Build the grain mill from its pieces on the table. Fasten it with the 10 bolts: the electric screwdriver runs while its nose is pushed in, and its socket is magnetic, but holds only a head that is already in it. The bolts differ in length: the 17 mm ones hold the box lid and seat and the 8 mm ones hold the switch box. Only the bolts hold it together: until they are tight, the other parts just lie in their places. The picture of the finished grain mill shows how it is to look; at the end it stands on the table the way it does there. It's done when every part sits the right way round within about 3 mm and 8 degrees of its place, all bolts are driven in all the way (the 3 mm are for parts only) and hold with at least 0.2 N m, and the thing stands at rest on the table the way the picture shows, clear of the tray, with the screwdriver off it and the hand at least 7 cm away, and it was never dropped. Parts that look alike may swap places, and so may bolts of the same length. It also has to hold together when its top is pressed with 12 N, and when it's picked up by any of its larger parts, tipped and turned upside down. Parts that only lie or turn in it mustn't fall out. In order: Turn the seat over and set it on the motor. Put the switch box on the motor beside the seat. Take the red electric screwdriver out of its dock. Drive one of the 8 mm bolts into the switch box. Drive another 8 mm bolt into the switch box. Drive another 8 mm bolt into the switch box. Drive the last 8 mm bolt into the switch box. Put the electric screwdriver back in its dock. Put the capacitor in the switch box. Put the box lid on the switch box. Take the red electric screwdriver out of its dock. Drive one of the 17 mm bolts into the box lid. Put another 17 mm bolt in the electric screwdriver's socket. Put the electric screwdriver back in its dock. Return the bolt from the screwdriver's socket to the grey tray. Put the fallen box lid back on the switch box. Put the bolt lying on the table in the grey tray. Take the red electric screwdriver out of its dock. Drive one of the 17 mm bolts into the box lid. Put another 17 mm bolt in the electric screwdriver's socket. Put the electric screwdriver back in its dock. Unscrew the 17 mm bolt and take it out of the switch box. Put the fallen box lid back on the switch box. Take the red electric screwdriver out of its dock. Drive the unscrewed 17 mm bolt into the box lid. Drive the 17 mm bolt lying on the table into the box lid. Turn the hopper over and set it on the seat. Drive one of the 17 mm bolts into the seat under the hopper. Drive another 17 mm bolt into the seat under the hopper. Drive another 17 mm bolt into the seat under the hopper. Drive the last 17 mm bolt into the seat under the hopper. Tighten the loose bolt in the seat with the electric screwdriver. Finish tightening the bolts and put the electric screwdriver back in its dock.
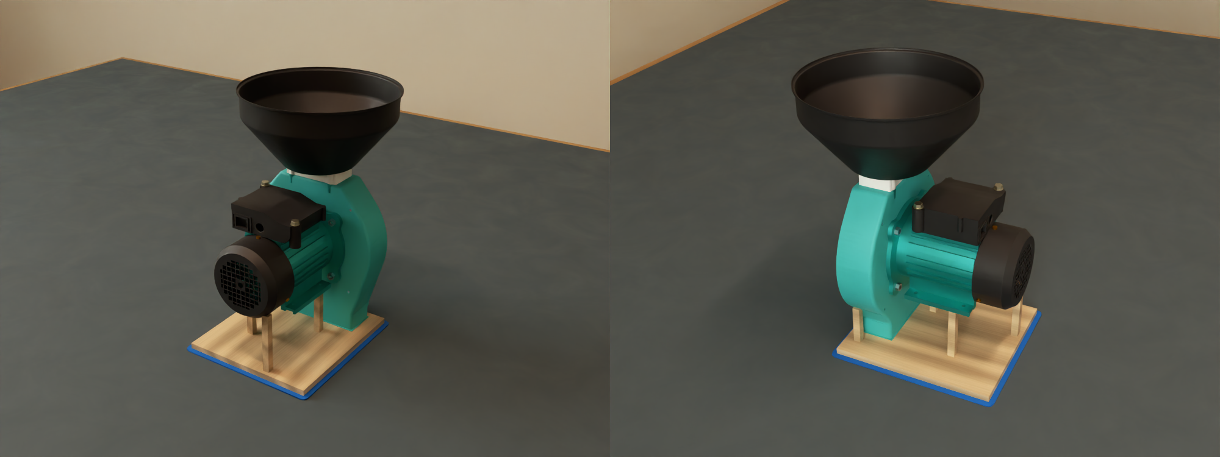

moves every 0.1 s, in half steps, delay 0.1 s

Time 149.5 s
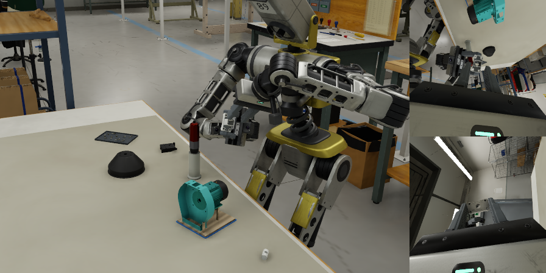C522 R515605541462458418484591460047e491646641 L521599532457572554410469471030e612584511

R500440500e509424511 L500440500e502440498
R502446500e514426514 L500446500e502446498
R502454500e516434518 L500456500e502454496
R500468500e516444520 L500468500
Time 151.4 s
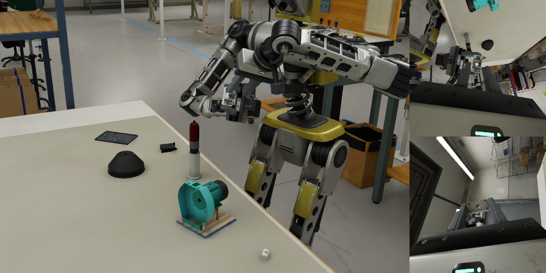C522 R515591542462457418484590460047e487623639 L522585532458572554410469471030e612570511

R500500498500500500500e462436466
Re468434466
Re474434465
Re480432464
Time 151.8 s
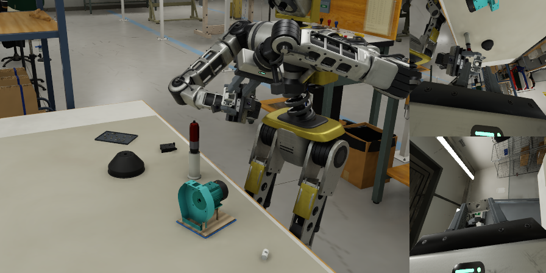C522 R515591541462457418484590460047e481612634 L522585532458572554410469471030e612570511

Re486430463
Re492428463
Re498428462
Re504430463
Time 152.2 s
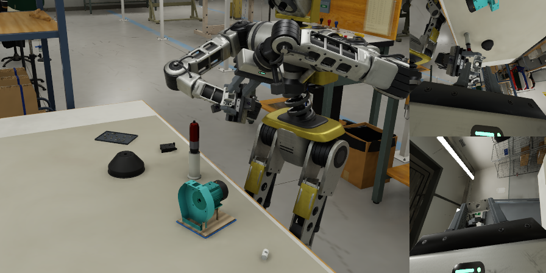C522 R515591541462457418484590460047e478593623 L522585532458572554410469471030e612570511

Re510432465
Re509454477
hold
hold
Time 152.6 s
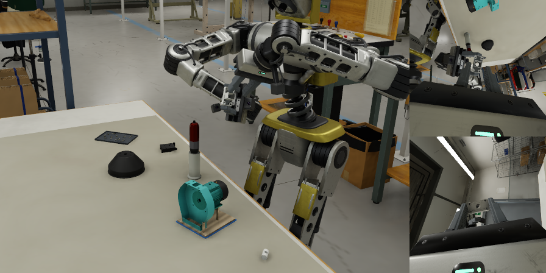C522 R515591541462457418484590460047e479583618 L522584532457572554410469471030e612570511

hold
hold
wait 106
R498502498502502502500 L502504496496500500500
R496508496508504503500e498506504 L507512491492504501500
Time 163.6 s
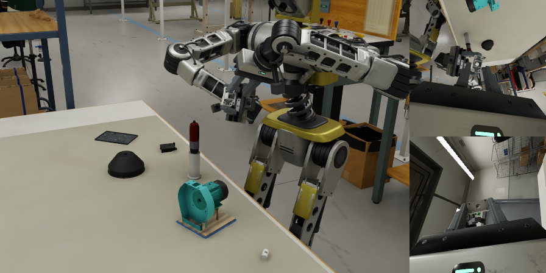C522 R515591541462457418484590460047e479583618 L522585532458573554410469471030e612570511

R491516491519510508500e495514509 L516526482484510504500
R486528488530514513500 L527540469474516505500
R484536484538516516500 L534554460468520504500
R482538480544518517500 L539562453462524504500
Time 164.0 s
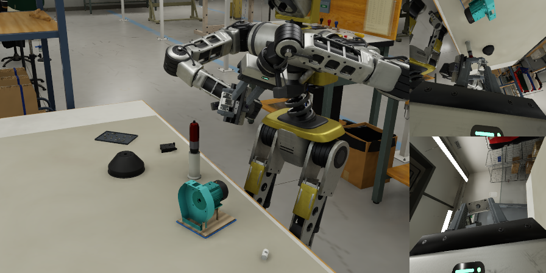C522 R513595540458466416476594474047e479585619 L525590528459578548409464481030e615571511

R479542478547518519500 L542568449458528503500
R479546478549514520500 L544568446458530501500
R477546479551512520500e505472491 L542566447460530499500e531504506
R478544480553508520500 L542566449461532497500
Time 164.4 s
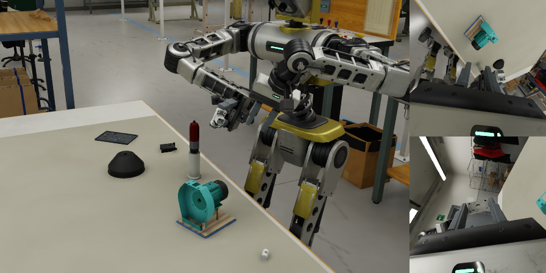C522 R508605534449494414460590517047e480580617 L535607515466590528409461517030e624574512

R480544482553506520500 L542566449461532497500
R482546482552504518500 L542566449463532494500
R482542482552500516500 L542562447463534490500
R480542482552498516500 L542562449462534488500
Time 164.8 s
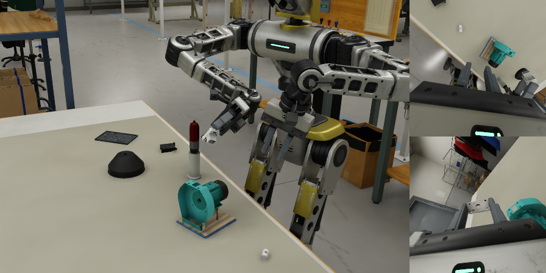C522 R503615530445520419449569552047e481575615 L545621504474596508417474549030e630576514

R480544484554494516500 L539556453466532488500
R482544486554492516500e516470486 L535550458473528489500
R482542486554490514500 L527538469481520490500e512504503
R484540486554488512500 L518524480487512493500
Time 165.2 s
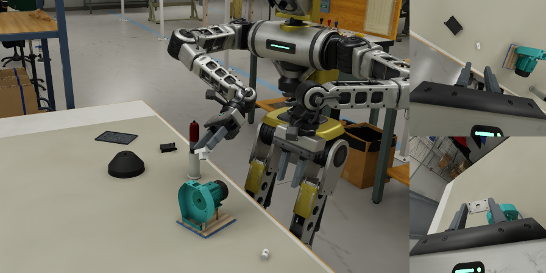C522 R499625526444544430439536571047e485569612 L553634494483598490429494571030e633579515

R482536488549486508500 L509508489492506497500
R484536488543486507500 L504506498
R489526489533488504500
R493518495523492503500 L500500500500500500500
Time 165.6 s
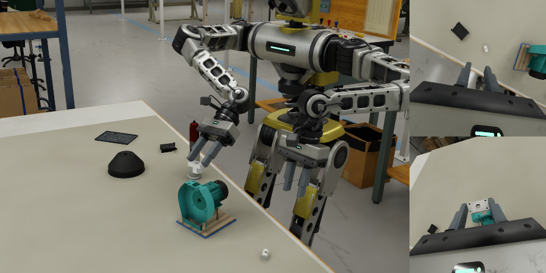C522 R495633523447564444431506572047e489567609 L555636492484598486433500574030e634578515

R498508498512494503500
hold
R498500500
hold
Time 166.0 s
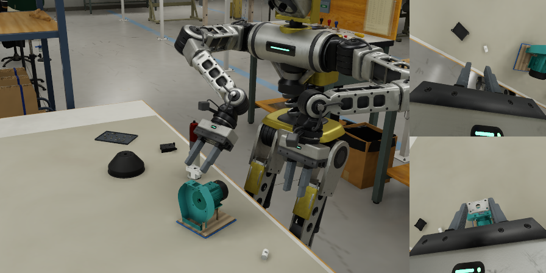C522 R494635523448567447428499570047e490567608 L555636492484598486433500574030e634578515

hold
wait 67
R500502500500500498500
R502512500501500492500
R502520502500500486500
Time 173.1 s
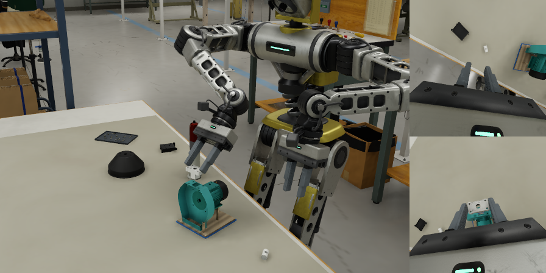C522 R495635523449568447428500570047e489568608 L555636492484598486433500574030e634578515

R502524502500500484500
R502524502501500488500
R500516502
R500510500
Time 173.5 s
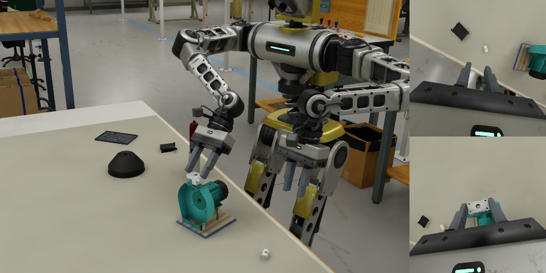C522 R495640523456573448429507570047e487571610 L555636492484598486433500574030e634578515

R498506500
R496504500
R492504501
R490504501502500500500
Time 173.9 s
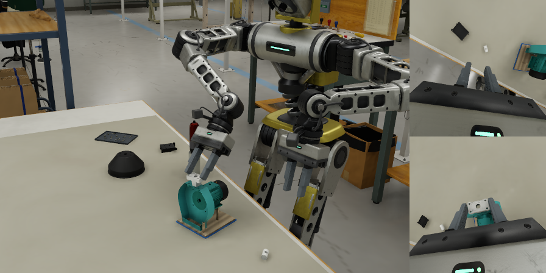C522 R494641523456573447429507570047e487572610 L555636492484598486433500574030e634578515

R490504501
R490504501500500504500
R492506501501500508500
R496506500501502510500
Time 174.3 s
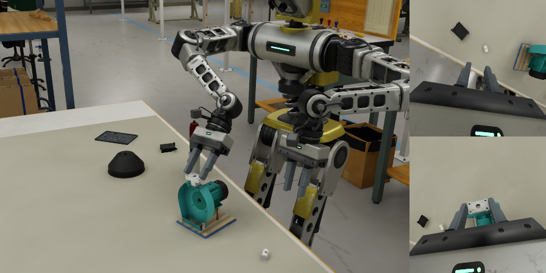C522 R494641523456572447428506569047e487572610 L555636492484598486433500574030e634578515

R498504500499502510500
R498500500499500510500
R498502500501500508500
R500502500501502508500
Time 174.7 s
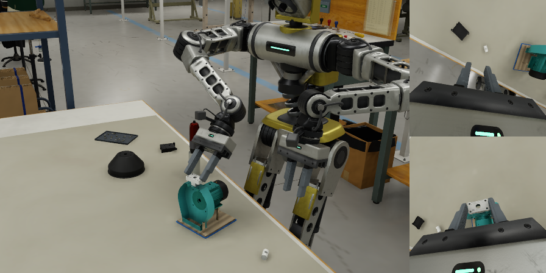C522 R494642523451569447428502569047e488572609 L555636492484598486433500574030e634578515

R500504500501502508500
R502504500
R502502500498500502500
R502502500
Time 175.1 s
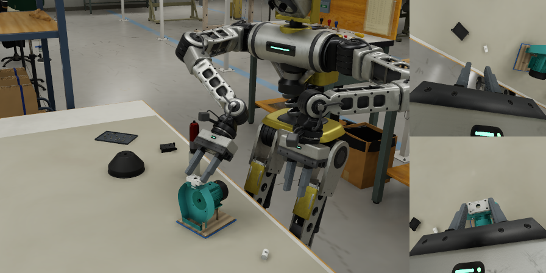C522 R495642523448567448429499570047e490573607 L555636492484598486433500574030e634578515

R502502500500500502500
R502500500
hold
hold
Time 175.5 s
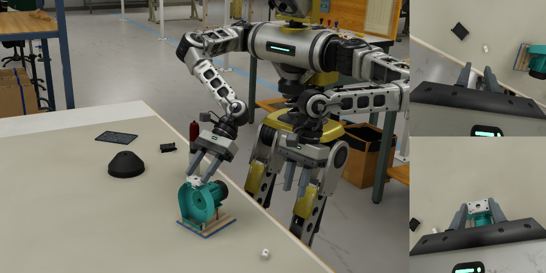C522 R495643523447567448429498570047e491573607 L555636492484598486433500574030e634578515

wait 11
R500502500
R500506500
R500510502
R500512502
R502510500
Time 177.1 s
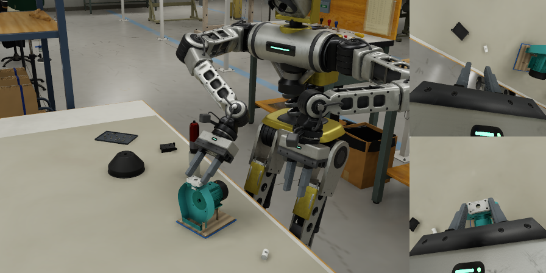C522 R495644523447567447429498570047e491574607 L555636492484598486433500574030e634578515

R502508500
hold
hold
hold
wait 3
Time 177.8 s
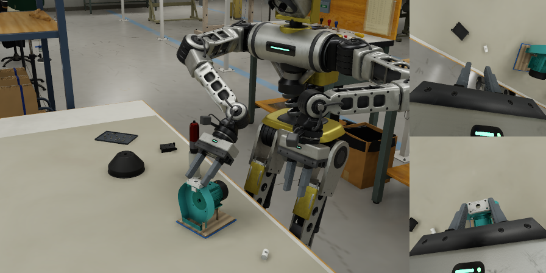C522 R495645523447566448429498570047e491574607 L555636492484598486433500574030e634578515

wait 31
R500504500
R500500500
R500496500
R500490500
R500482500502500498500
R500480500
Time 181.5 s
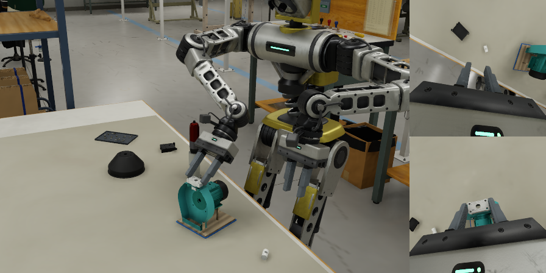C522 R495643523448568448429498570047e491573607 L555636492484598486433500574030e634578515

R500480500e498480502
R500482500
R500488500
R500494500
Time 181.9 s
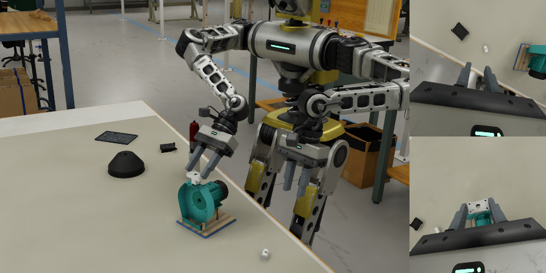C522 R495639523448568448429498570047e490570607 L555636492484598486433500574030e634577515

hold
hold
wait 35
R500500500498500498500
R500502500488500499500
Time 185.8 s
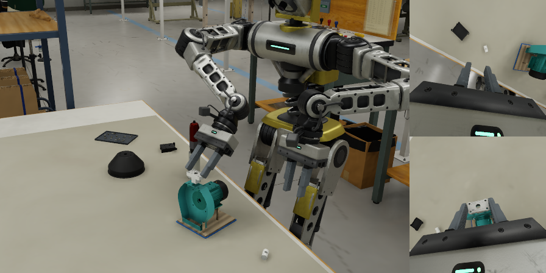C522 R495639523448568448429498570047e490570608 L555636492484598486433500574030e634577515

R500506502480498500500
R500510502482498502500
R500512500488500501500
R500510500
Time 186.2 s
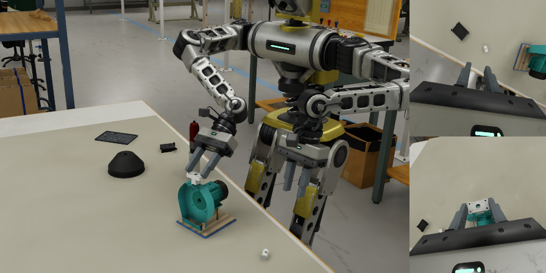C522 R495640524448561440428507569047e488572609 L555636492484598486433500574030e634577515

R498508502
R498506504
R499508508
R499508510
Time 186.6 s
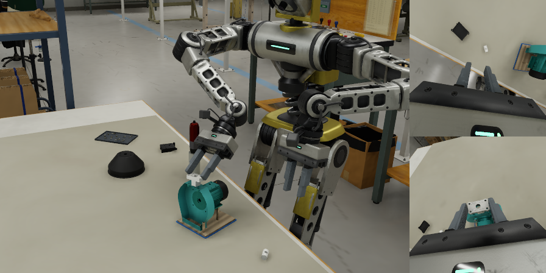C522 R495641524448559438428508569047e488573609 L555636492484598486433500574030e634577515

R499508510
R499508506508500499500
R498506504510500499500
R498506502510502501500
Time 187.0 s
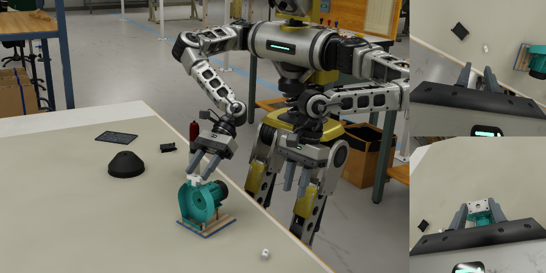C522 R495641524449561439428507569047e487573610 L555636492484598486433500574030e634577515

R498506502510502501500
R498504500512500501500
R498504498512500501500
R498504498508502501500
